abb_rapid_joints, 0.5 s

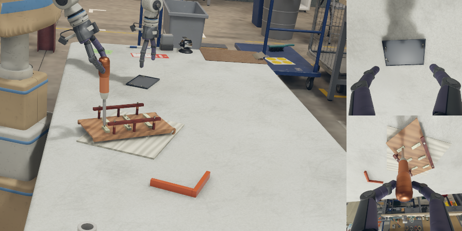R joints 110 37 -111 128 -67 -24 81, 427 -214 233, 50 10 -86, -14 99 3, 29, tips 0 -24 145, 0 22 146. L joints 86 51 -102 91 -73 -3 36, 389 384 98, 0 0 -100, 6 100 0, 114, tips 0 66 146, 0 -65 147. Torso joints 535. Base. Camera 1027 -1787 739, -21 91 -36, 96 26 9
T_ROB_R: MoveAbsJ [109.7,37.4,-110.9,128.5,-66.9,-24.4,80.7], vmax, fine, tool0;
T_ROB_R: g_MoveTo 28.7;
T_ROB_R: Set_thumb [0.0,-23.8,145.2];
T_ROB_R: Set_index [0.0,21.6,145.7];
T_ROB_L: MoveAbsJ [85.6,51.2,-102.4,91.0,-73.3,-3.4,36.0], vmax, fine, tool0;
T_ROB_L: g_MoveTo 114.2;
T_ROB_L: Set_thumb [0.0,65.9,146.1];
T_ROB_L: Set_index [0.0,-64.9,146.8];
Set_torso [534.7];
Set_base [0.0,0.0,0.0];

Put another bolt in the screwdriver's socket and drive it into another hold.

T_ROB_R: MoveAbsJ [109.6,37.0,-112.3,128.1,-65.5,-25.2,80.3], vmax, fine, tool0;
T_ROB_R: g_MoveTo 13.7;
T_ROB_R: Set_thumb [0.0,-0.7,136.2];
T_ROB_R: Set_index [0.0,-12.3,129.4];
T_ROB_L: MoveAbsJ [85.6,51.1,-102.4,90.8,-73.2,-3.4,36.0], vmax, fine, tool0;
T_ROB_L: Set_thumb [0.0,65.1,146.2];
T_ROB_L: Set_index [0.0,-64.6,146.5];
Set_base [0.0,0.1,0.0];
